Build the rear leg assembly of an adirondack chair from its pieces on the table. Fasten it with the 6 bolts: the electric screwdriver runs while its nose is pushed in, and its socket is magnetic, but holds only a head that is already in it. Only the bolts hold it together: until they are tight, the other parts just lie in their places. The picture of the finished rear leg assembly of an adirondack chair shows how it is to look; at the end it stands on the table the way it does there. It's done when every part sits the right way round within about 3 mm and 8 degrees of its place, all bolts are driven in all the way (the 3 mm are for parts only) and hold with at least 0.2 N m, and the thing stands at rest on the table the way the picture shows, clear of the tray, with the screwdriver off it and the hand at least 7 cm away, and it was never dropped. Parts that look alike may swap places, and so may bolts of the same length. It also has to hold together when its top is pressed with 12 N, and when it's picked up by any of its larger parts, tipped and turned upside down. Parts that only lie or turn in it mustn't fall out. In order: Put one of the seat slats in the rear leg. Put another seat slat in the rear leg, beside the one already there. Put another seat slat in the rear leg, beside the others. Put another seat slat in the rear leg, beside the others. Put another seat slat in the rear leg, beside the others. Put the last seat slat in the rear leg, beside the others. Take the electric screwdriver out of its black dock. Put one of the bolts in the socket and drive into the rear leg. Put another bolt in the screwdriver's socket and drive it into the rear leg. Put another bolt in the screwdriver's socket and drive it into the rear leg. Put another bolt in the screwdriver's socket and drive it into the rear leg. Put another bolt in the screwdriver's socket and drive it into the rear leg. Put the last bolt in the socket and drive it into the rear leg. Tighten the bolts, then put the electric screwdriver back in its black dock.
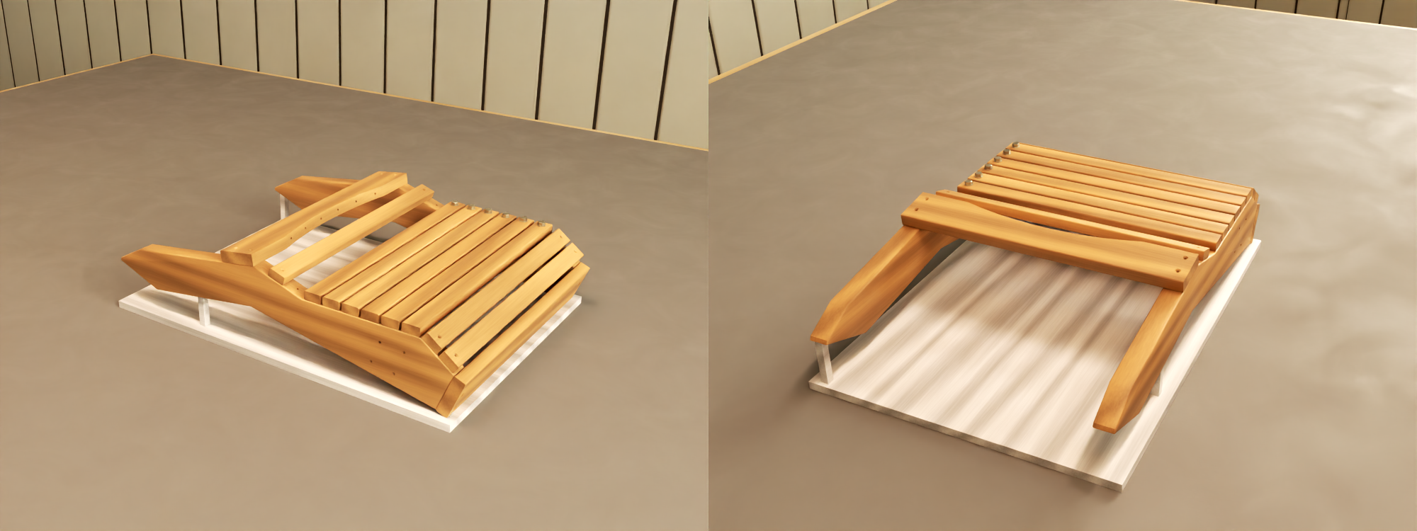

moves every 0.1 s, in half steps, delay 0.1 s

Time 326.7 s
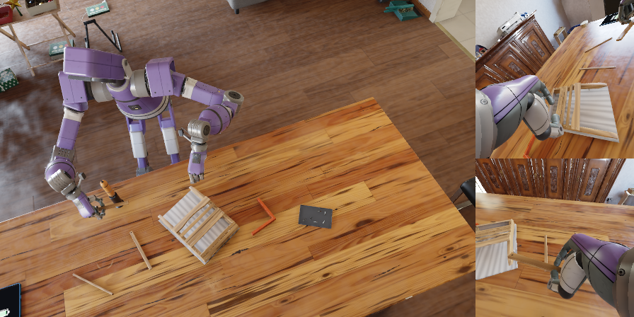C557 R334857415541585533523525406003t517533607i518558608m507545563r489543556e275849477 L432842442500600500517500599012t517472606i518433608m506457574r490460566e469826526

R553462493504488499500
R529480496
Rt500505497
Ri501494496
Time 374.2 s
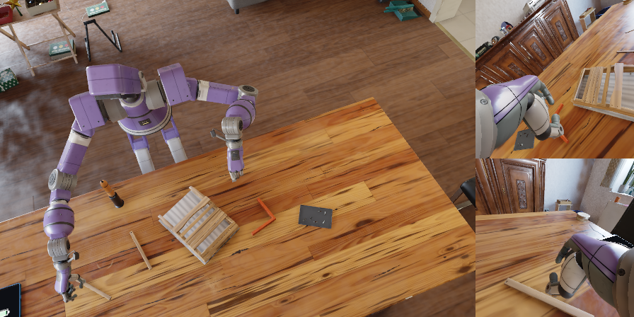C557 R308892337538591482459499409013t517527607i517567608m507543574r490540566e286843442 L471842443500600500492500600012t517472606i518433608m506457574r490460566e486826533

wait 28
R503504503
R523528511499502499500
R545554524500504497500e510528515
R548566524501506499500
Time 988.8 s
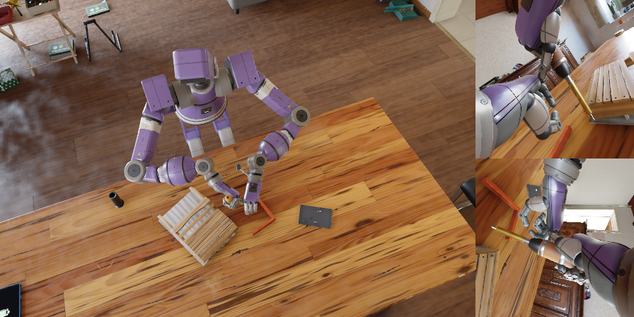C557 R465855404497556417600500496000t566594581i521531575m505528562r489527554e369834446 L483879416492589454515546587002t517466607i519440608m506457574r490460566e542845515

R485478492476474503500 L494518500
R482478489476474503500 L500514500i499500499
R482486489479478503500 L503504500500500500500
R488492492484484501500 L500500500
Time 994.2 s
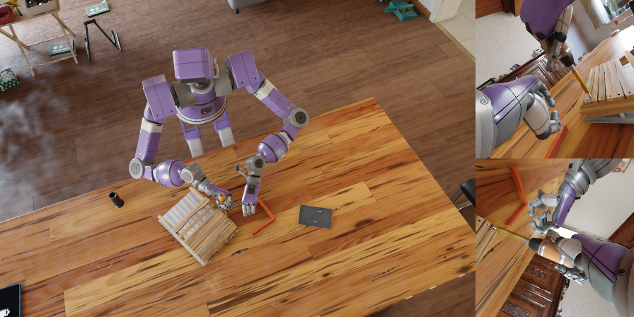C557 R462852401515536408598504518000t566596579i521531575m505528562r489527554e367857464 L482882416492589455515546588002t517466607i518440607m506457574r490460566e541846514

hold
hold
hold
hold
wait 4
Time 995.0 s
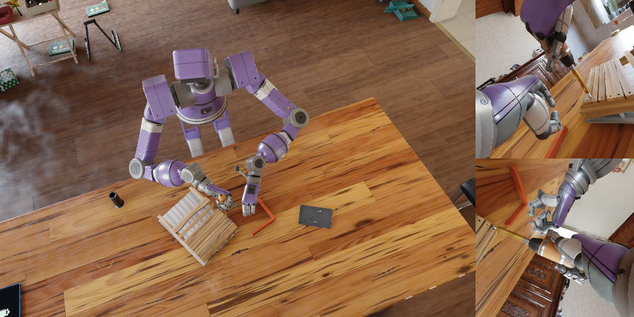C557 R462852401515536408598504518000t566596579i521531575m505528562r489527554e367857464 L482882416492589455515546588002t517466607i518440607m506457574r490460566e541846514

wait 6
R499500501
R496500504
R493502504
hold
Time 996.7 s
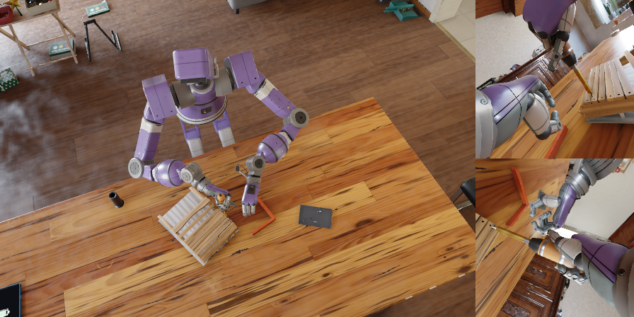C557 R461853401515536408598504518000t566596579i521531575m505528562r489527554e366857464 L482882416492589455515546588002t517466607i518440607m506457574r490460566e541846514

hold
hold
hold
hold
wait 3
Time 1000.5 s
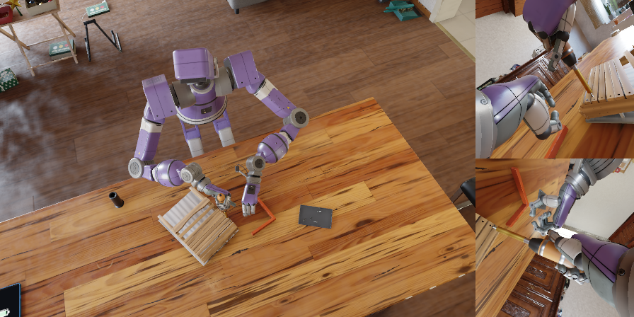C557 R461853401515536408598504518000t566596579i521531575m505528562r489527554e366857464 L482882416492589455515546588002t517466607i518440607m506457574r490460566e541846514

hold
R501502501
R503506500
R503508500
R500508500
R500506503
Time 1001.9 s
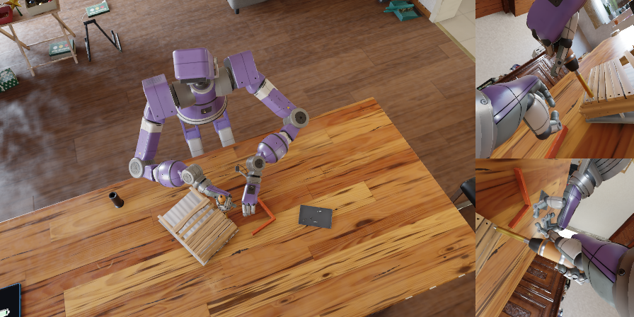C557 R461856401515536408598504518000t566596579i521531575m505528562r489527554e366859466 L482882416492589455515546588002t517466607i518440607m506457574r490460566e541846514

R497502500
R499504499
hold
R501504499
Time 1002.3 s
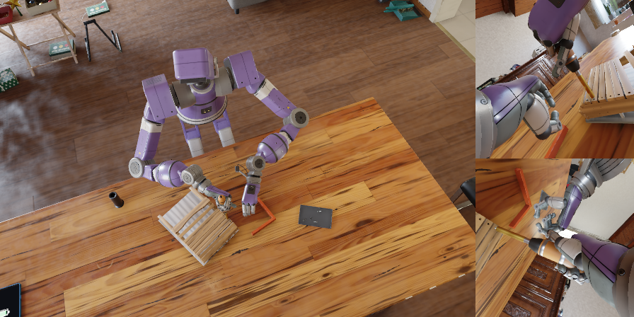C557 R461856401515536408598504518000t566596579i521531575m505528562r489527554e365859466 L482882416492589455515546588002t517466607i518440607m506457574r490460566e541846514

R503504500
hold
R503502503
R500500503
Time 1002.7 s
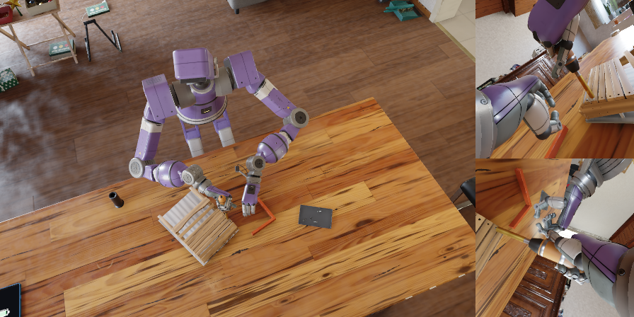C557 R461857401515537408598504518000t566596579i521531575m505528562r489527554e366859466 L482882416492589455515546588002t517466607i518440607m506457574r490460566e541846514

R497500503
R496500498
hold
hold
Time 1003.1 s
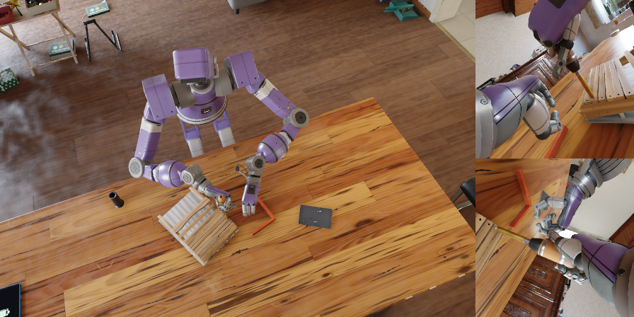C557 R461857401515537408598504518000t566596579i521531575m505528562r489527554e365859466 L482882416492589455515546588002t517466607i518440607m506457574r490460566e541846514

R503500500
hold
hold
hold
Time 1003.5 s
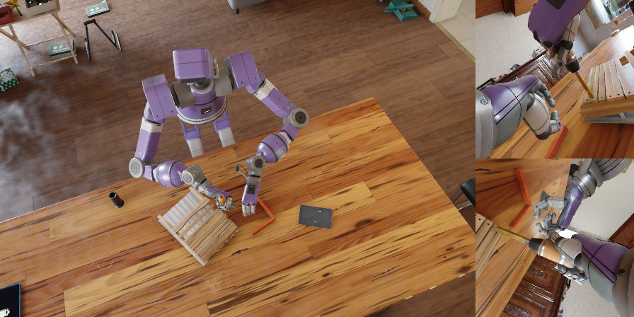C557 R461857401515537408598504518000t566596579i521531575m505528562r489527554e366859466 L482882416492589455515546588002t517466607i518440607m506457574r490460566e541846514

hold
Re484480485
hold
hold
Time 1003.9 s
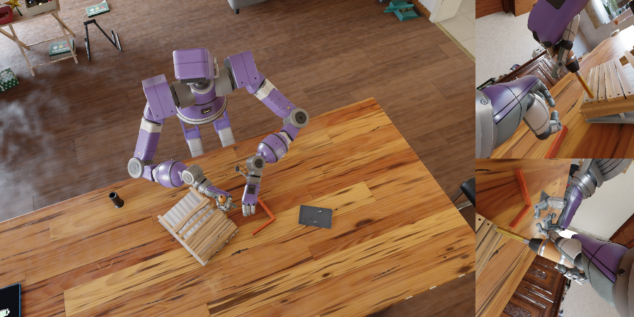C557 R461857401515536408598505518000t566596579i521531575m505528562r489527554e365857465 L482882416492589455515546588002t517466607i518440607m506457574r490460566e541846514

hold
hold
hold
hold
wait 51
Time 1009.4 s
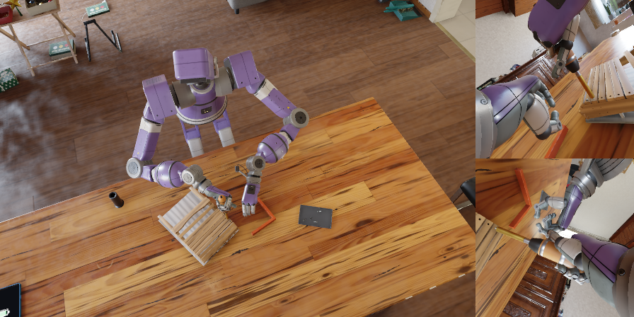C557 R461857401515537408598504518000t566596579i521531575m505528562r489527554e364856464 L482882416492589455515546588002t517466607i518440607m506457574r490460566e541846514

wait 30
R500504500
R500506500
R500508500
hold
R500508497
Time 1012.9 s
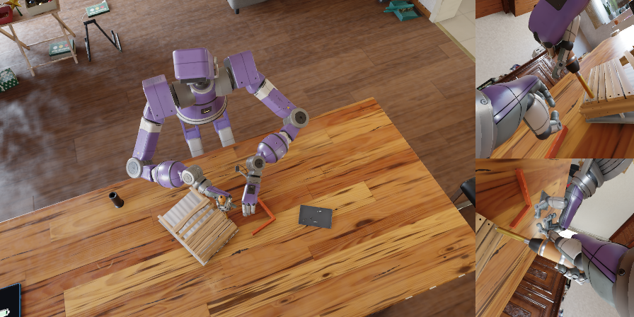C557 R461857401515537408598504518000t566596579i521531575m505528562r489527554e364856464 L482882416492589455515546588002t517466607i518440607m506457574r490460566e541846514

R500508497
hold
R500508500
hold
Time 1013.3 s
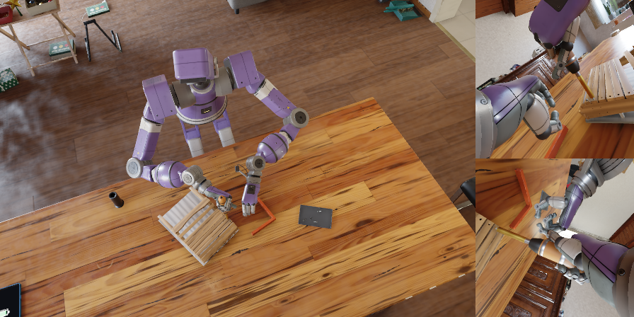C557 R461857401515537408598504518000t566596579i521531575m505528562r489527554e364856464 L482882416492589455515546588002t517466607i518440607m506457574r490460566e541846514

R500508500
hold
R499508499
hold
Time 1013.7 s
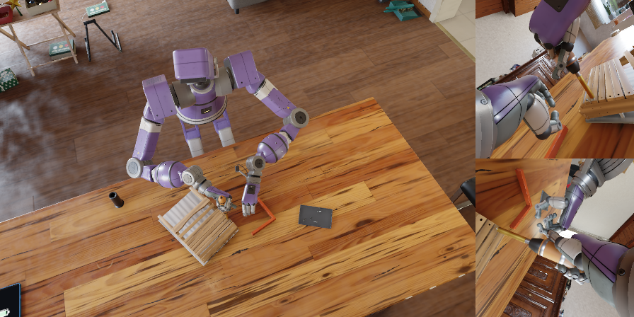C557 R461857401515537408598504518000t566596579i521531575m505528562r489527554e364856464 L482882416492589455515546588002t517466607i518440607m506457574r490460566e541846514

R500510500
hold
hold
hold
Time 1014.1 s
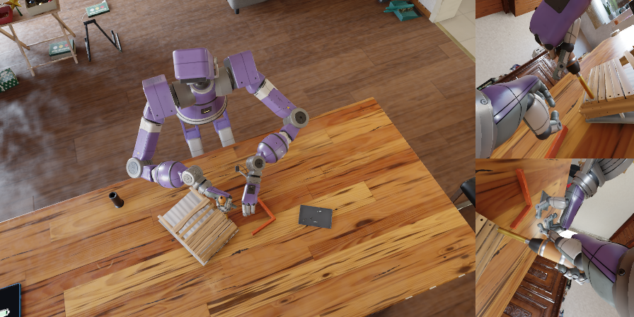C557 R461858401516537408598504518000t566596579i521531575m505528562r489527554e364856464 L482882416492589455515546588002t517466607i518440607m506457574r490460566e541846514

hold
hold
R499510499
hold
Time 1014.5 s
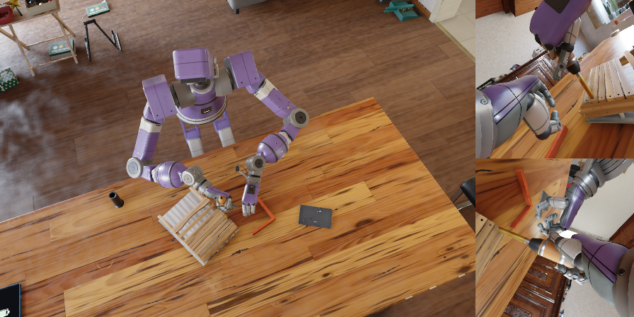C557 R461858401516537408598504518000t566596579i521531575m505528562r489527554e364856464 L482882416492589455515546588002t517466607i518440607m506457574r490460566e541846514

hold
hold
hold
Re495494497
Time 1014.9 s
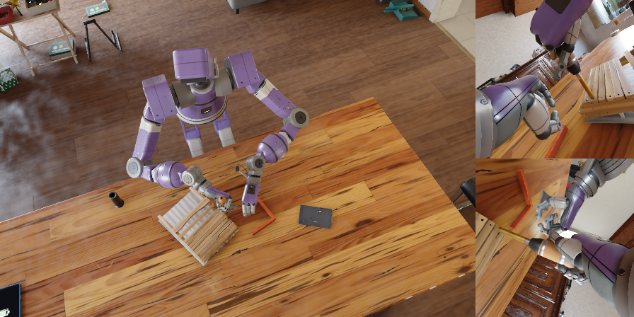C557 R461858401516537408598504518000t566596579i521531575m505528562r489527554e364856464 L482881416492589455515546588002t517466607i518440607m506457574r490460566e541846514

hold
hold
hold
hold
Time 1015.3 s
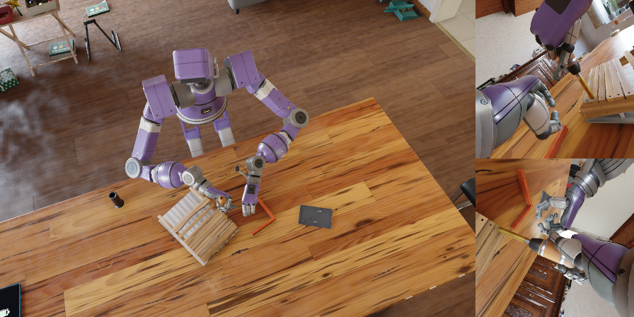C557 R461858401515537408598504518000t566596579i521531575m505528562r489527554e363855463 L482881416492589455515546588002t517466607i518440607m506457574r490460566e541846514

hold
R500506500
hold
hold
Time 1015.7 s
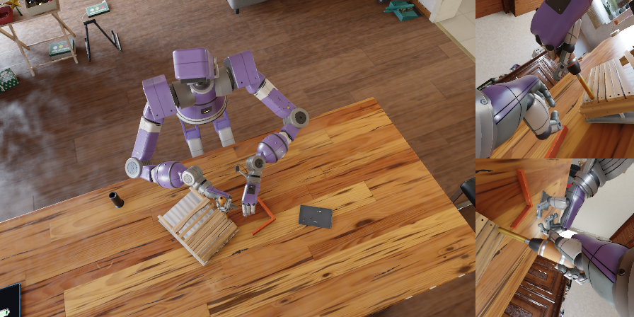C557 R461858401515537408598504518000t566596579i521531575m505528562r489527554e363855463 L482881416492589455515546588002t517466607i518440607m506457574r490460566e541846514

hold
hold
hold
hold
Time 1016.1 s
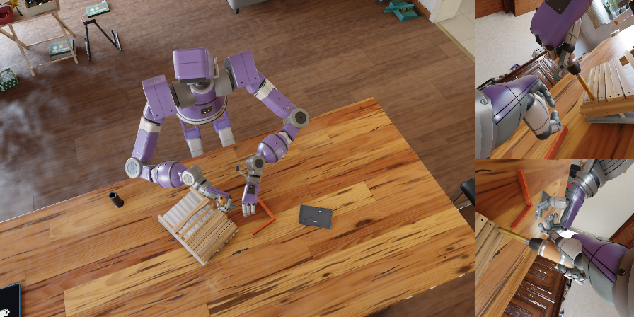C557 R461858401515537408598504518000t566596579i521531575m505528562r489527554e363855463 L482881416492589455515546588002t517466607i518440607m506457574r490460566e541846514

hold
hold
hold
hold
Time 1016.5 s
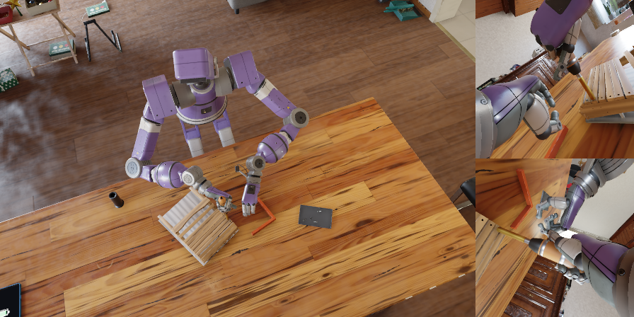C557 R461858401515537408598504518000t566596579i521531575m505528562r489527554e363855463 L482881416492589455515546588002t517466607i518440607m506457574r490460566e541846514

hold
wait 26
R500508500
hold
hold
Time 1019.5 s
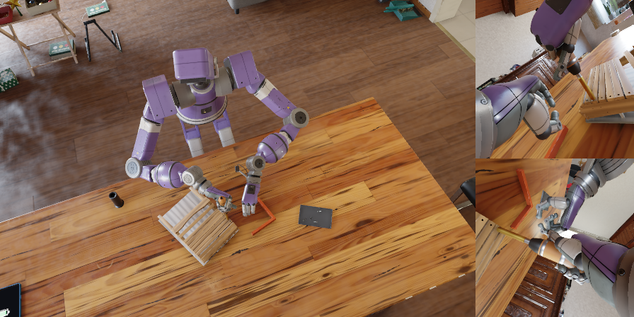C557 R461858401515537408598504518000t566596579i521531575m505528562r489527554e363855463 L482881416492589455515546588002t517466607i518440607m506457574r490460566e541846514

R500508500
hold
R500510500
hold
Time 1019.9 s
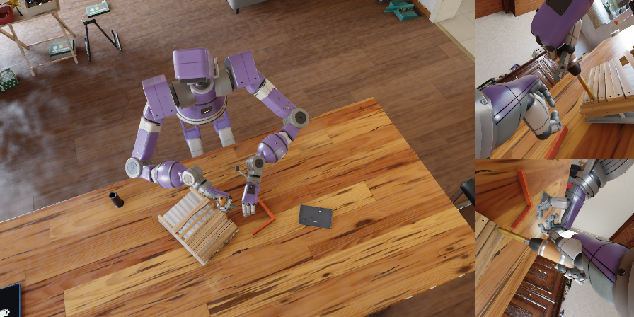C557 R461859401515537408598504518000t566596579i521531575m505528562r489527554e363855463 L482881416492589455515546588002t517466607i518440607m506457574r490460566e541846514

hold
R500508497
hold
R500508500
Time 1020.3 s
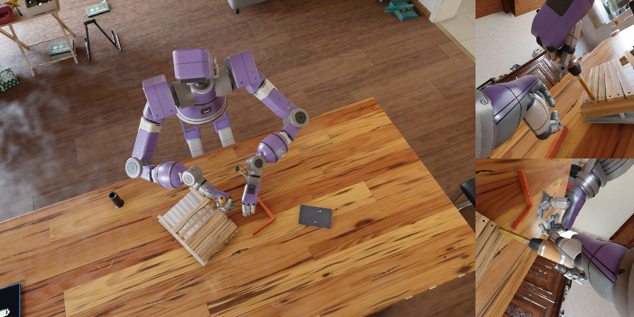C557 R461859401515537409598504518000t566596579i521531575m505528562r489527554e363855463 L482881416492589455515546588002t517466607i518440607m506457574r490460566e541846514

R500510500
Rr500503495
hold
hold
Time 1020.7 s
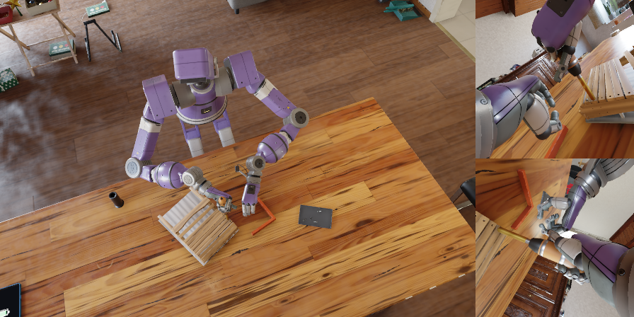C557 R461859401516537409598504519000t566596579i521531575m505528562r489527554e363855463 L482881416492589455515546588002t517466607i518440607m506457574r490460566e541846514

hold
hold
hold
hold
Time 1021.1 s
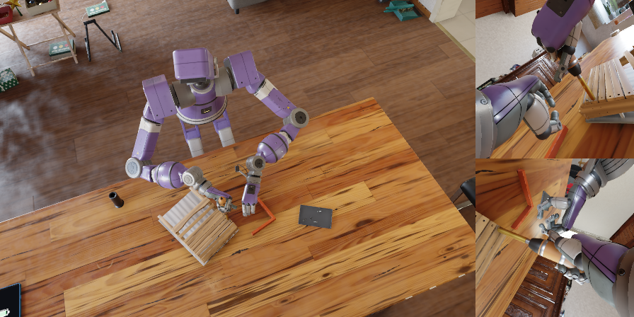C557 R461859401515537409598504518000t566596579i521531575m505528562r489527554e363855463 L482881416492589455515546588002t517466607i518440607m506457574r490460566e541846514

R500510500
hold
hold
hold
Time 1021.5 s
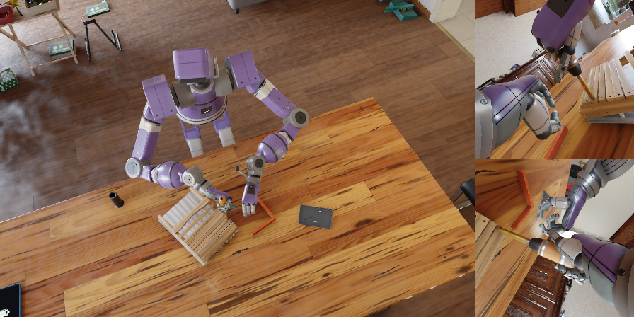C557 R461859401515537409598504518000t566596579i521531575m505528562r489527554e363855464 L482881416492589455515546588002t517466607i518440607m506457574r490460566e541846514

hold
hold
hold
hold
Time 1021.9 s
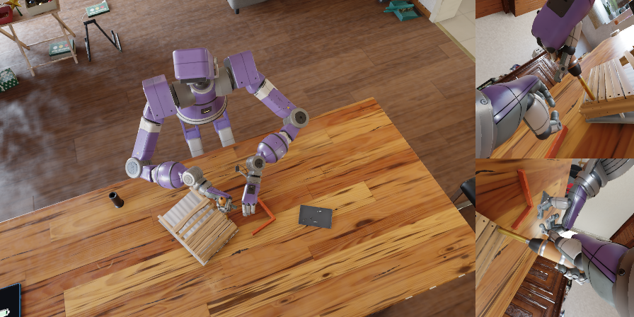C557 R461859401515537409598504518000t566596579i521531575m505528562r489527554e363855463 L482881416492589455515546588002t517466607i518440607m506457574r490460566e541846514

hold
hold
hold
hold
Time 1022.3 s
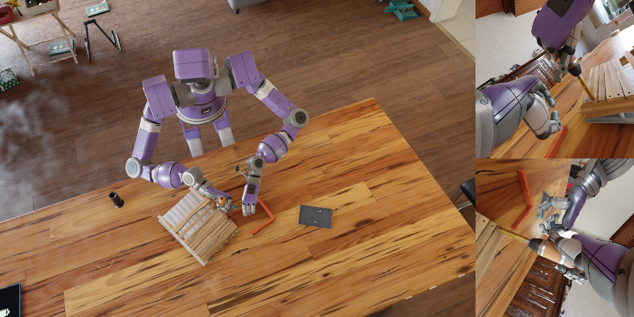C557 R461859401515537409598504518000t566596579i521531575m505528562r489527554e363855463 L482881416492589455515546588002t517466607i518440607m506457574r490460566e541846514

hold
hold
hold
hold
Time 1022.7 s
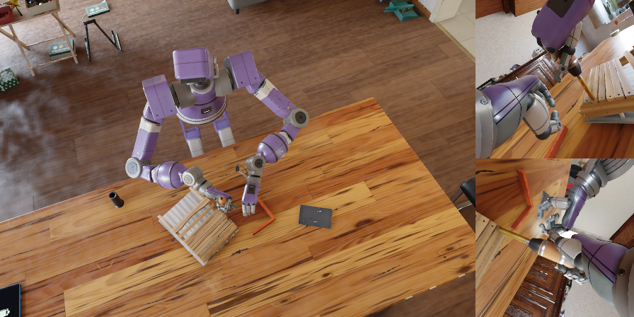C557 R461859401515537409598504518000t566596579i521531575m505528562r489527554e363855463 L482881416492589455515546588002t517466607i518440607m506457574r490460566e541846514

hold
hold
hold
hold
